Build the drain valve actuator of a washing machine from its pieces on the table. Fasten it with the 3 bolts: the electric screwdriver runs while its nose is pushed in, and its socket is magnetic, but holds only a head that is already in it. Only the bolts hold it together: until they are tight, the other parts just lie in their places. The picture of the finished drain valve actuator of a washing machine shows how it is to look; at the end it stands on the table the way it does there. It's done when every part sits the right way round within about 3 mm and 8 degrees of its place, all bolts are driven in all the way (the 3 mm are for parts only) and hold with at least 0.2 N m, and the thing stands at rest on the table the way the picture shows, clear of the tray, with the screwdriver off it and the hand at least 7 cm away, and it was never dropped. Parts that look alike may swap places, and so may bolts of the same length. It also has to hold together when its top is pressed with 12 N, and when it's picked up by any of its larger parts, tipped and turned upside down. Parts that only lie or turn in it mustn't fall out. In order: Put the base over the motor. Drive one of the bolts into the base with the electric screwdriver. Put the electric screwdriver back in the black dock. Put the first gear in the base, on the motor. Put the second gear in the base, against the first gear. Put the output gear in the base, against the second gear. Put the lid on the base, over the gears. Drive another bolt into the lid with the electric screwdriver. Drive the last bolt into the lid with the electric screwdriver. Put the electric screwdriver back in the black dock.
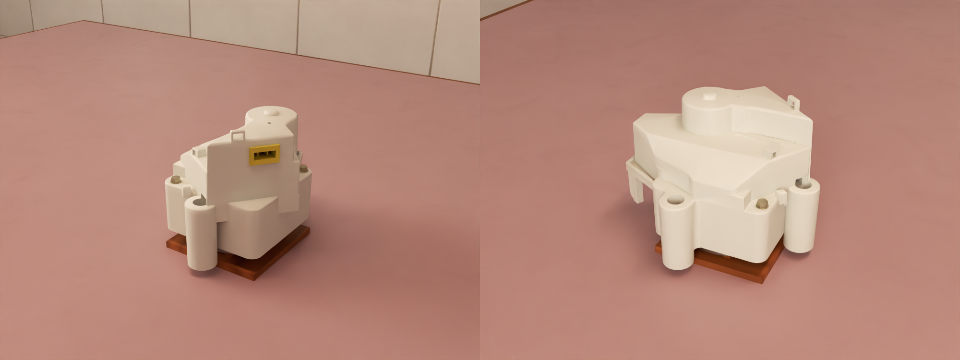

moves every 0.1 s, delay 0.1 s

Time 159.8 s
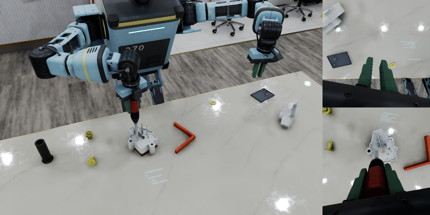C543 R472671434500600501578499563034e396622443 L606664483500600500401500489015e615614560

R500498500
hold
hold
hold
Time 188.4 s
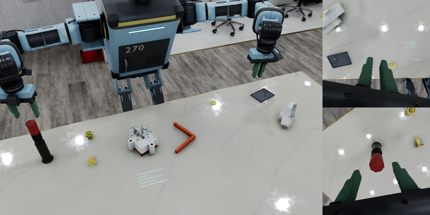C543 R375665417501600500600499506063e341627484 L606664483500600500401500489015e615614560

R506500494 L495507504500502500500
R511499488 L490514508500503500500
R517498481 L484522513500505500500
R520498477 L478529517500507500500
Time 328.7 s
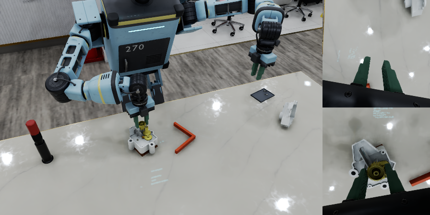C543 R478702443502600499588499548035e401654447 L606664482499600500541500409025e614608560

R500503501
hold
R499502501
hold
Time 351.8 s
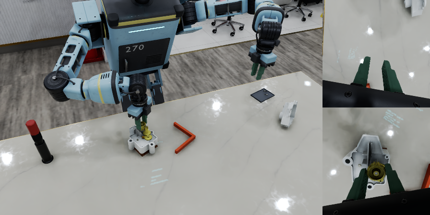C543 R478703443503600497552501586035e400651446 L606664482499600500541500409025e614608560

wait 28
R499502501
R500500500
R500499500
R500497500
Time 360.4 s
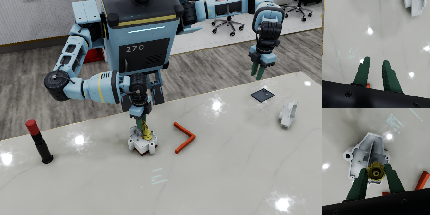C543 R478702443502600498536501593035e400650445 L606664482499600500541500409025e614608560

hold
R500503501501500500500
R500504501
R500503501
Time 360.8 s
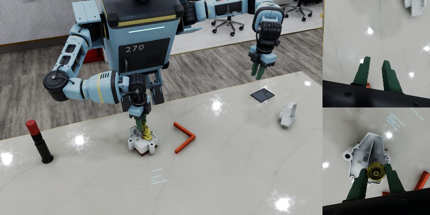C543 R478702443503600498536501593035e399651446 L606664482499600500541500409025e614608560

R500503501
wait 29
R501502500
R501501500500500500500
R502501500
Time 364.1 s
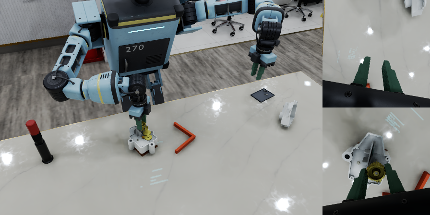C543 R478703443503600498536501593035e400651446 L605664482499600500541500409025e614608560

hold
R502501499
R502500499
R502498499
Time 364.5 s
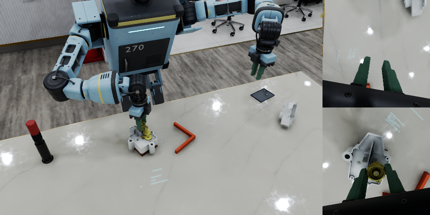C543 R478703443503600498536501593035e400651446 L605664482499600499541500409025e614608560

R502497500500501499500
R500497500500505499500e499496499
R499498501500506499500
R499501501
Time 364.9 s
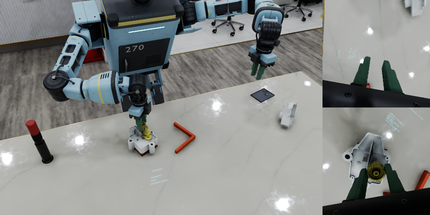C543 R478702443503600498539500592035e400650446 L605664482499600500541500409025e614608560

hold
R499503500500499501500
hold
R499502500500498500500
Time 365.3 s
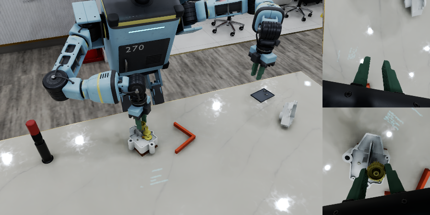C543 R478702443504600498541501591035e399650446 L606664482499600500541500409025e614609560

R499501500500498500500
R499501500500498500500
R499501500500498501500
R499501500500498501500
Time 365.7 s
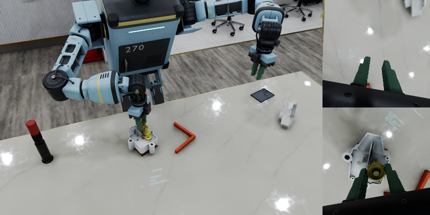C543 R478703443504600498538501592035e399650446 L606664482499600500541500409025e614609560

R499501500500498500500
R499501500500498500500
R499501500500498501500
R499501500500498501500
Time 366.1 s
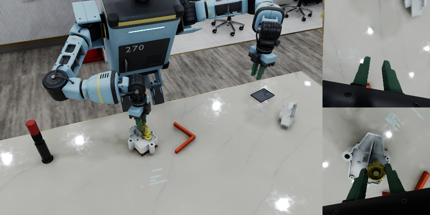C543 R478703443504600498535501594035e399650446 L606664482499600500541500409025e614609560

R499502500500498500500
R499502500500498500500
R499501500501498501500
R499501500501498501500
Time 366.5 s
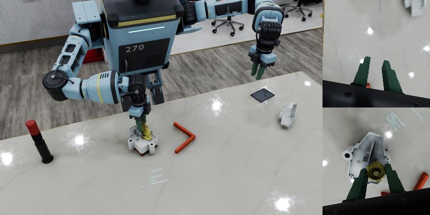C543 R478703443504600497533501595035e399650446 L606664482499600500541500409025e614609560

R499502501
R499502501500503500500
R499503501500506500500
hold
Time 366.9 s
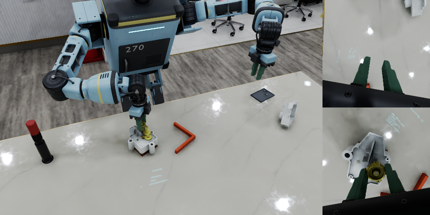C543 R478703443504600498533501594035e399650446 L606664482499600500541500409025e614609560

hold
hold
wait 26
R499501500
R500500500
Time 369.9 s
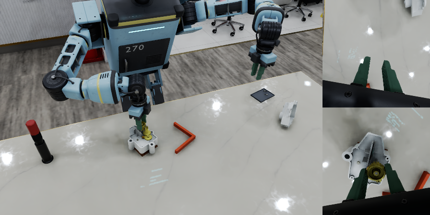C543 R478703443504600498536501593035e399650446 L606664482499600500541500409025e614609560

R500498501
R501496501
hold
R501498500
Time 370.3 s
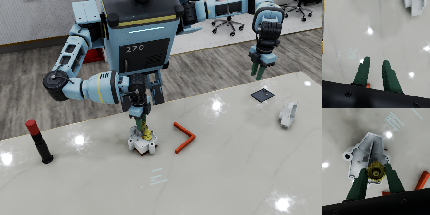C543 R478702443503600498536501593035e399650446 L606664482499600500541500409025e614609560

R501499500500507500500
R501499501500517500500
R501500501501529500500
R501500501501540500500
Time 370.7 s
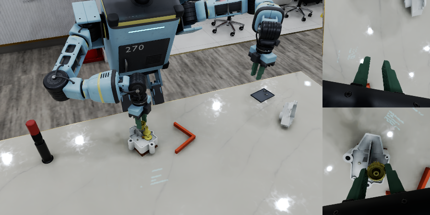C543 R478702443503600497547501588035e400651446 L605664482499600499541500409025e614609560

R501500501501540500500e503503501
R501500501500531500500
R500500501500518500500
hold
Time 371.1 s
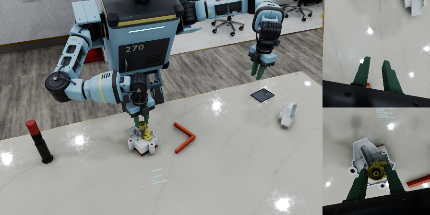C543 R478702443501600497586501551035e401652446 L605664482499600499541500409025e614608560

hold
hold
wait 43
R500500501500500499500
R499501501499500498500
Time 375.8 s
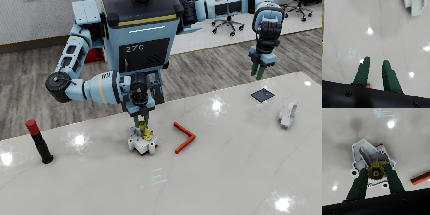C543 R478702443501600497589501546035e401653446 L605664482499600500541500409025e614608560

R499502501
R499503501
R499504501
R499504501
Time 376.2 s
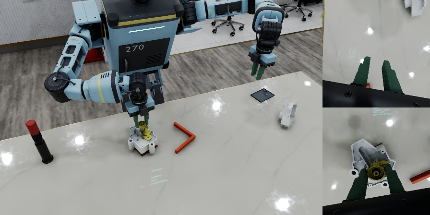C543 R478702443503600496589500546035e400653446 L606664482499600500541500409025e614608560

R499503501
R499503501
hold
hold
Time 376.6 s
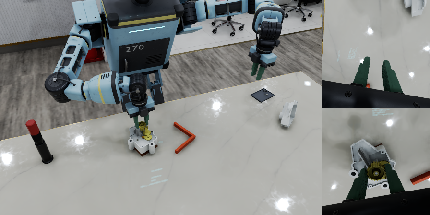C543 R478703443503600496589500546035e400653447 L606664482499600500541500409025e614608560

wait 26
R499501501
R500502500
hold
R500503500
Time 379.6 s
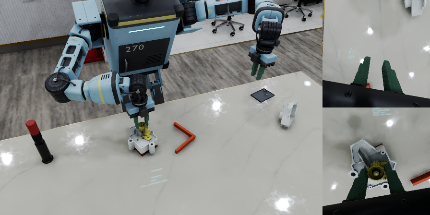C543 R478704443502600496589500546035e400654447 L605664482499600500541500409025e614608560

R500503500
R500504500
hold
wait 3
R500504500501500501514
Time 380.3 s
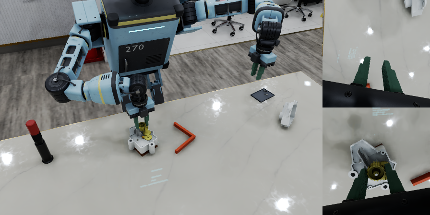C543 R478704443503600496589500546035e400654447 L605664482499600500541500409025e614608560

R500504500501500501512
R500503500500500500500
hold
R500498500
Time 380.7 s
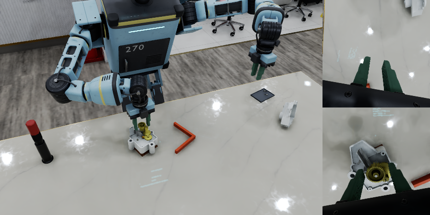C543 R478705443502600496589500546049e400654447 L606664482499600500541500409025e614608560

R500495500
R500489500
R499482501
R499479501
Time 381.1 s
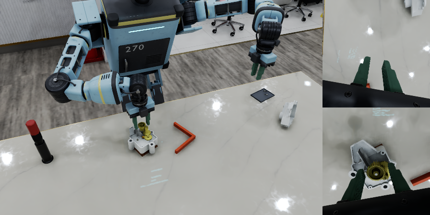C543 R478702443502600496589500546047e400653447 L606664482499600500541500409025e614608560

R499481500
R499488500
R500495500
hold
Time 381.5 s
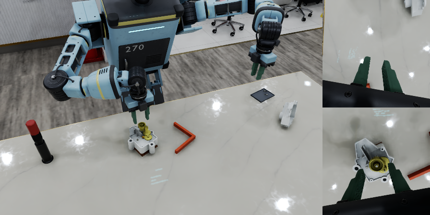C543 R478695443502600496589500546047e400650446 L606664482499600499541500409025e614608560

hold
hold
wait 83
R500502500
R500506499501500501500
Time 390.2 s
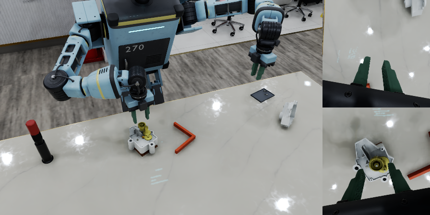C543 R478695443502600496589500546047e400650446 L606664482499600500541500409025e614608560

R501511499502500501500
R502514498502500501500
R501515498502500501500
R500515499
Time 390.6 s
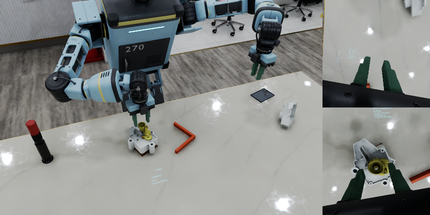C543 R478700443501600499589500546047e401652446 L606664482499600500541500409025e614608560

R500512500
R501506500
R501502500
hold
